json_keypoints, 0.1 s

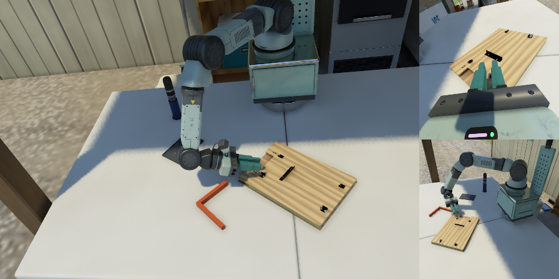R 453 -108 837, -12 93 -34, 99 13 0, 15. Camera 1205 -51 1654, -72 -19 -67, -10 98 -16
{"arm": {"points": [467.2, -219.8, 878.4, 435.3, -110.3, 837.2, 470.2, -105.7, 837.4]}}

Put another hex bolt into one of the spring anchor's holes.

{"arm": {"points": [442.5, -245.3, 902.4, 419.3, -136.5, 851.4, 467.4, -137.0, 851.2]}}
